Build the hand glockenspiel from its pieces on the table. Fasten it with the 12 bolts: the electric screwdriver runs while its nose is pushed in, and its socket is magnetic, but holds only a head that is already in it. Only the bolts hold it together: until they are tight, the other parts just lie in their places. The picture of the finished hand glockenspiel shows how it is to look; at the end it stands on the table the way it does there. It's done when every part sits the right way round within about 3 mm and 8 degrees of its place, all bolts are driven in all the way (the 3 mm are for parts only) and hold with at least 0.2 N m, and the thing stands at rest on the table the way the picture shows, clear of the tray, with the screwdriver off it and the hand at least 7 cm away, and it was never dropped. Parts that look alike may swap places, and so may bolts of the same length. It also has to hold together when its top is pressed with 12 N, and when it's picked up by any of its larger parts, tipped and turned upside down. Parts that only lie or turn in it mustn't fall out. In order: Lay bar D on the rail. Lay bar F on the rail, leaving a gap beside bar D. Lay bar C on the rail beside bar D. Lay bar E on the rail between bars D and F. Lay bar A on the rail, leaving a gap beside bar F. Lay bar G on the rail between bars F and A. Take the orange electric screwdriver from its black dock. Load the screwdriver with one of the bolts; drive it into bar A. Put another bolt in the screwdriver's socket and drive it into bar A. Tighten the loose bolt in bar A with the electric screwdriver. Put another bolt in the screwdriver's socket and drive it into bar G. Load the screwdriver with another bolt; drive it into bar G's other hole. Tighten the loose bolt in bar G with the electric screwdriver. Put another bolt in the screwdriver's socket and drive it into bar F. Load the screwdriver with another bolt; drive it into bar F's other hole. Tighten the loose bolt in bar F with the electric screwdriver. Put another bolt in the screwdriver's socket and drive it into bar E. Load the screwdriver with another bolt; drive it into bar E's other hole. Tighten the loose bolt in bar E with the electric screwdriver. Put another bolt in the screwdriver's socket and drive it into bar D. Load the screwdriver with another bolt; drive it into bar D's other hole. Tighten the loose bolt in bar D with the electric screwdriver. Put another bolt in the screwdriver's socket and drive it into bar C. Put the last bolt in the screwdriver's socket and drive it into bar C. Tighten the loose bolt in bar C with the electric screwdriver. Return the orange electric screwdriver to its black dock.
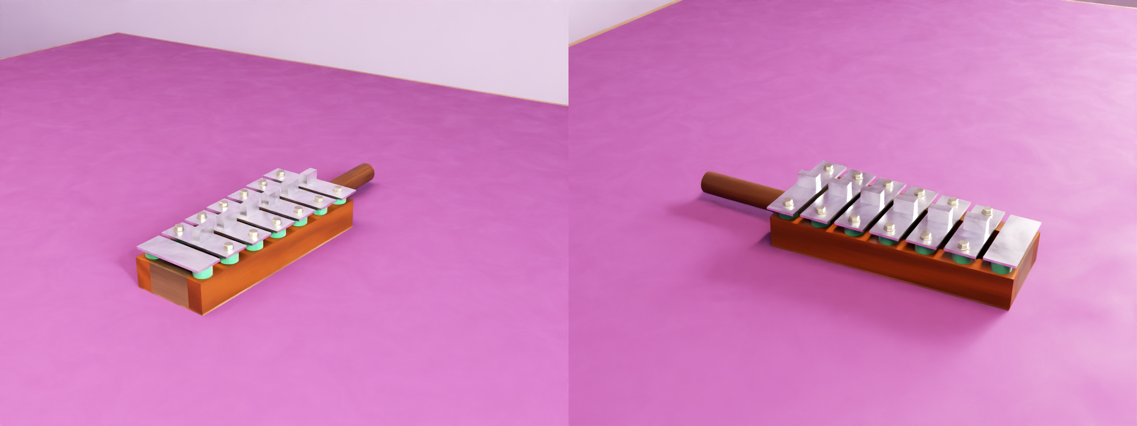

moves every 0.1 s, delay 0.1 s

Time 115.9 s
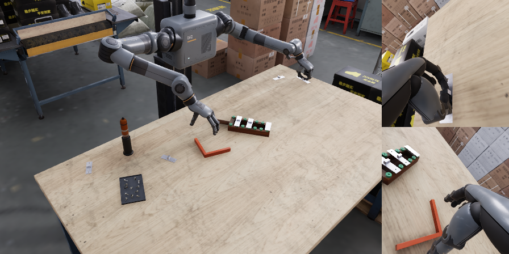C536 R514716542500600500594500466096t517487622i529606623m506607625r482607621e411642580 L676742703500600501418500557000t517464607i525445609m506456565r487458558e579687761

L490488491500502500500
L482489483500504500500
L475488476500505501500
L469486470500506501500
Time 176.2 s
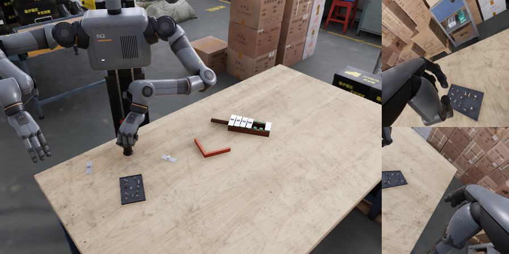C536 R361685469499600500566501425096t517487622i529606623m506607625r482607621e295628562 L437703493500600500547500588005t517469607i525438609m506456575r487460567e513675573

R492500503 L493500499499501500500
R497500502500501500500 L497500499
hold
hold
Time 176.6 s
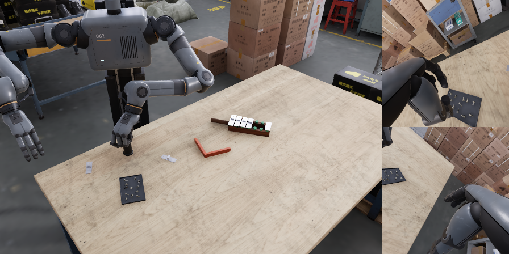C536 R357685470500600500564500423096t517487622i529606623m506607625r482607621e294626564 L434703492500600499549500587005t517469607i525438609m506456575r487460567e511675572

R501500500 L501500501
hold
hold
hold
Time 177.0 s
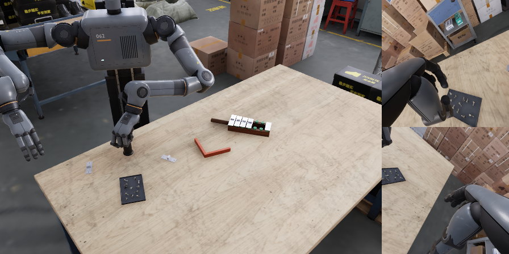C536 R357685470500600500564500423096t517487622i529606623m506607625r482607621e294626564 L434703492500600499549500587005t517469607i525438609m506456575r487460567e512675572

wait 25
L503501503500498500500
L508502507500494500500
L516504513500488500500
L523507520500483500500
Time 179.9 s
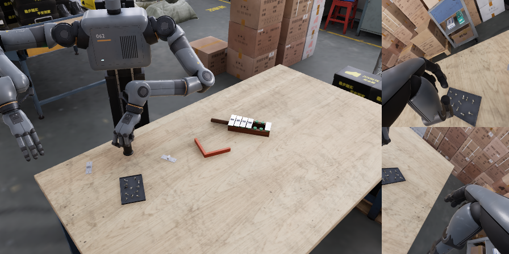C536 R357685470500600500564500423096t517487622i529606623m506607625r482607621e294626564 L437703494500600499543500590005t517469607i525438609m506456575r487460567e513677577

L528511525500479500500
L532514528500475500500
L534517530500473500500
L535520530501473499500
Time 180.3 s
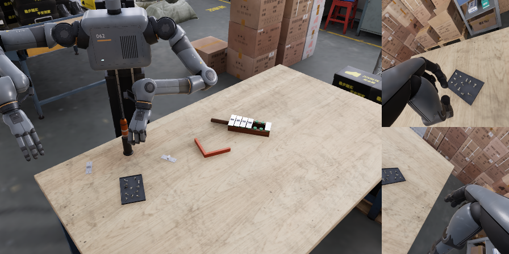C536 R357685470500600500564500423096t517487622i529606623m506607625r482607621e294626564 L449708505499600499510501599005t517469607i525438609m506456575r487460567e517682593

L535523530501473499500
L534525529500474499500e503505539
L533527528500475500500
L532529527501476500500
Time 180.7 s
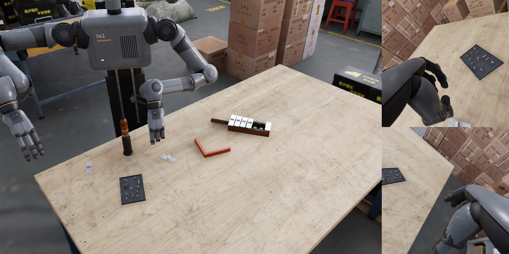C536 R357685470500600500564500423096t517487622i529606623m506607625r482607621e294626564 L464718518500600499470501596005t517469607i525438609m506456575r487460567e518684611

L528529524501478499500
L523526521500481499500
L518520516500486499500
L513515511500490499500e499499511
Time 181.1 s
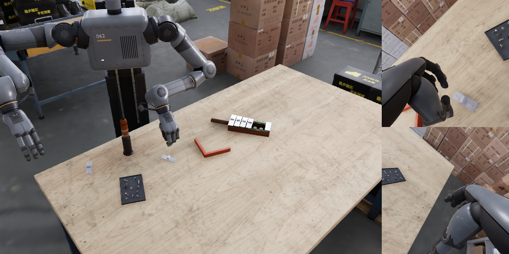C536 R357685470500600500564500423096t517487622i529606623m506607625r482607621e294626564 L476730529500600500442500582005t517469607i525438609m506456575r487460567e516685623

L508509506500494500500
hold
hold
hold
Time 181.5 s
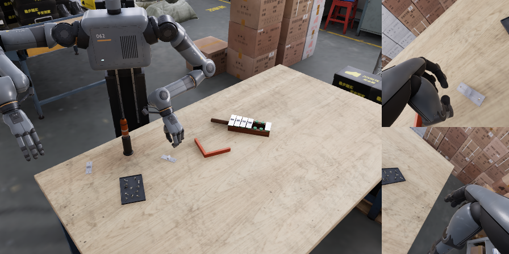C536 R357685470500600500564500423096t517487622i529606623m506607625r482607621e294626564 L479733531500600500437500577005t517469607i525438609m506456575r487460567e516685624

hold
L500500501
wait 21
Lt500501500i500499500
L499504498
L497509494
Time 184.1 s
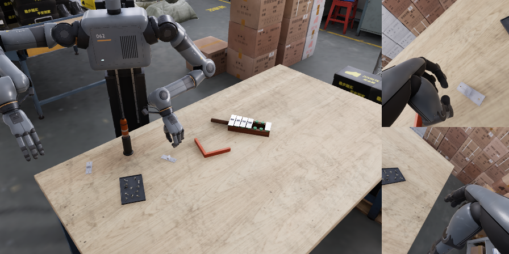C536 R357685470500600500564500423096t517487622i529606623m506607625r482607621e294626564 L479734531500600500437500577006t517469607i525438609m506456575r487460567e516685624

L494515490501499500500t500504500i500497500
L491521487t500502500i500499500
L491523488t500504500i500496500
L494520491
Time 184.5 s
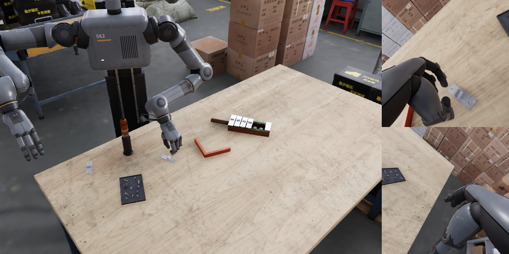C536 R357685470500600500564500423096t517487622i529606623m506607625r482607621e294626564 L475742526500600501436499577010t517472607i526436609m506456575r487460567e511689619

L497517496i500498500
L499514499
L500510501
L500508501e501499499
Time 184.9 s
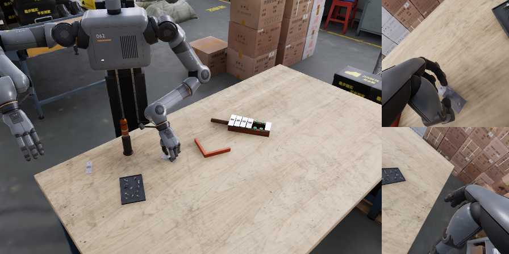C536 R357685470500600500564500423096t517487622i529606623m506607625r482607621e294626564 L474748525500600501436500577013t517474607i526434609m506456575r487460567e509690618

L501505500
L501502500
hold
hold
hold
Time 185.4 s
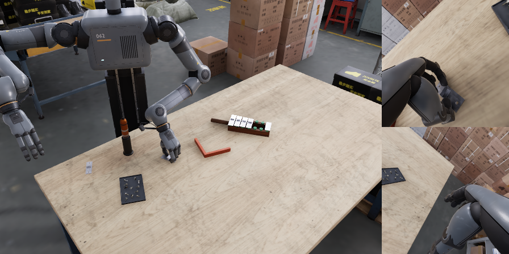C536 R357685470500600500564500423096t517487622i529606623m506607625r482607621e294626564 L475750525500600500436500577013t517474607i526434609m506456575r487460567e510690618

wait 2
Li500499501
hold
L499500499
Lt500497500i500503500
L500500499t500496500i499505500
hold
Lt500497500i499505500
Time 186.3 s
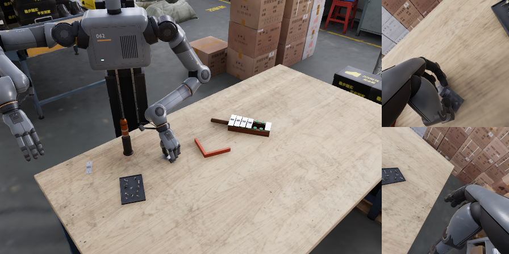C536 R357685470500600500564500423096t517487622i529606623m506607625r482607621e294626564 L475750524500600501436500577008t517471607i525437609m506456575r487460567e510690617

Li500505500
Lt500498500i500505500
Lt500498500i500501500
Lt500501500i500501499
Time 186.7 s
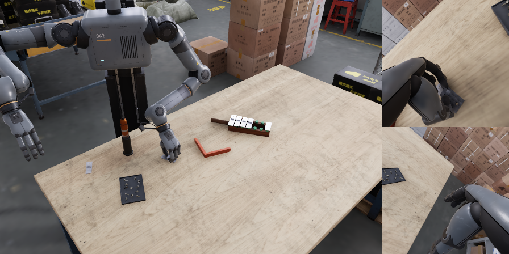C536 R357685470500600500564500423096t517487622i529606623m506607625r482607621e294626564 L475750524500600500436500577004t517469607i525442609m506456575r487460567e510690617

L500500501t501498499i500503498m500500498r500500498
Lm500500497r500500497
Lt500497499i499504499
Lt500497499m500500497r500500497
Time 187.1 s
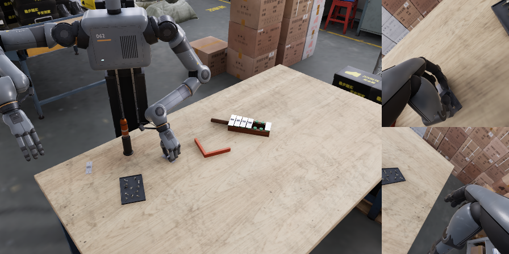C536 R357685470500600500564500423096t517487622i529606623m506607625r482607621e294626564 L475750525500600501436500577001t518468607i525444608m506456572r487460564e510690618

Li500503499m500500497r500500497
Lt500497499m500500497r500500497
Li500503500m500500497r500500497
Lm500500497
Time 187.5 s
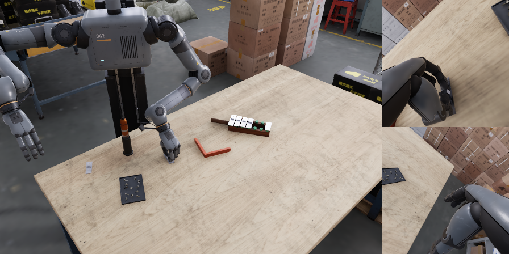C536 R357685470500600500564500423096t517487622i529606623m506607625r482607621e294626564 L475750525500600501436500577000t517466606i525446607m506456569r487460561e510690618

Lt501497500m500500497r500499498
Li500503499m500499498
Lt501496499r500499499
L500499500i500504498r500499499
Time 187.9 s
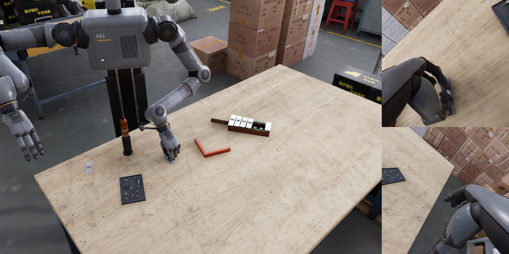C536 R357685470500600500564500423096t517487622i529606623m506607625r482607621e294626564 L475750525500600500436500577000t517466607i525447608m506456566r487459559e510690618

L500497500
L500494500
L500491500
L500489500
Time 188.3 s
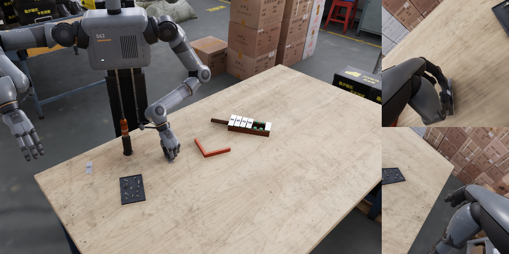C536 R357685470500600500564500423096t517487622i529606623m506607625r482607621e294626564 L474748524500600500436500577000t517466607i524447608m506455565r487458558e510690618

L500489500
L500491500
L500492500
hold
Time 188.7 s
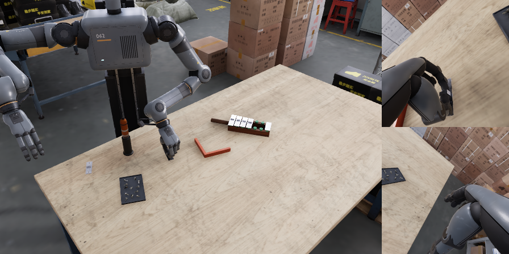C536 R357685470500600500564500423096t517487622i529606623m506607625r482607621e294626564 L474743525500600500436500577000t517466607i524447608m506455565r487458558e511690618

hold
hold
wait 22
Lt502496499
hold
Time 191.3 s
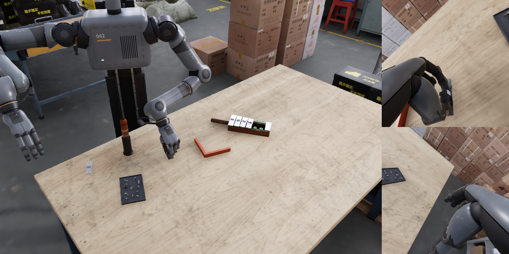C536 R357685470500600500564500423096t517487622i529606623m506607625r482607621e294626564 L474743524500600501436500577000t517466607i524447608m506455565r487458558e511690618

Li500504497
Lt501497499
hold
hold
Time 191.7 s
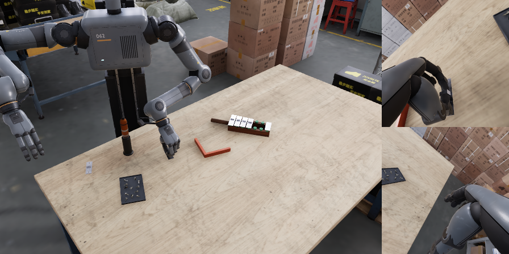C536 R357685470500600500564500423096t517487622i529606623m506607625r482607621e294626564 L474743524500600501436500577000t518466607i525447608m506455565r487458558e511690618

hold
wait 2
L502496501
L504491503502501500500
L511490508507503502500
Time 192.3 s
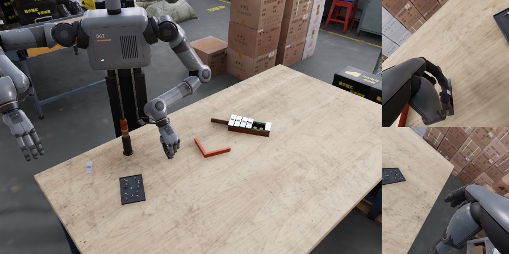C536 R357685470500600500564500423096t517487622i529606623m506607625r482607621e294626564 L475742525500600501436499577000t517466607i525447608m506455565r487458558e511689618

L521493514513505503500e519486504
L529495520517508504500
L535495524521509504500
L537494526522510505500
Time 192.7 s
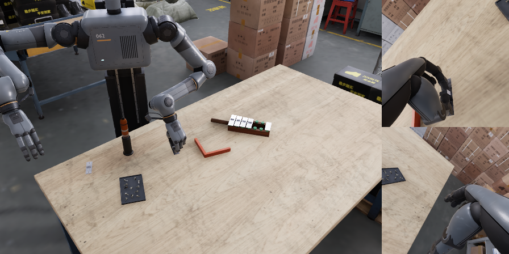C536 R357685470500600500564500423096t517487622i529606623m506607625r482607621e294626564 L485739533496598522444480581000t517466607i525447608m506455565r487458558e520681621

L537492527521510507500
L538490528519509508500
L538490529516509510500
L538489529514508511500
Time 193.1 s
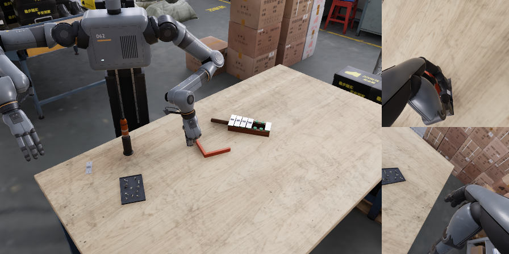C536 R357685470500600500564500423096t517487622i529606623m506607625r482607621e294626564 L501735546492586550460451577000t517466607i525447608m506455565r487458558e529670626

L539488528512507511500
L540488528509506512500
L541488527505505513500
L541488527502504513500
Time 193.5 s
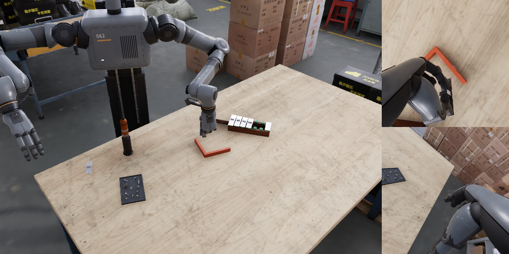C536 R357685470500600500564500423096t517487622i529606623m506607625r482607621e294626564 L518729559483575564479434572000t517466607i525447608m506455565r487458558e534658635

L541489527500504512500
L543490524496503511500
L545492522492503509500
L547494520489503507500
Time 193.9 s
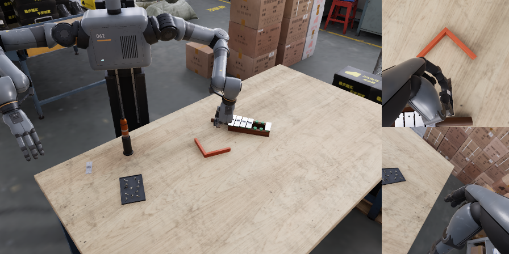C536 R357685470500600500564500423096t517487622i529606623m506607625r482607621e294626564 L536724570473574562495435576000t517466607i525447608m506455565r487458558e532653646

L548497517486502505500
L549500513484502501500
L549502510482502497500
L548504507481502494500
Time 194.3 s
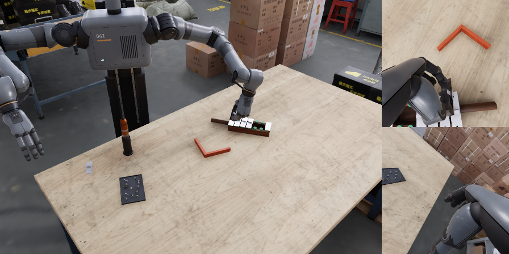C536 R357685470500600500564500423096t517487622i529606623m506607625r482607621e294626564 L557724576471585545500454589000t517466607i524447608m506455565r487458558e528655651

L547505505480502491500
L546506502480502488500
L544506500481502486500
L539508499484502486500
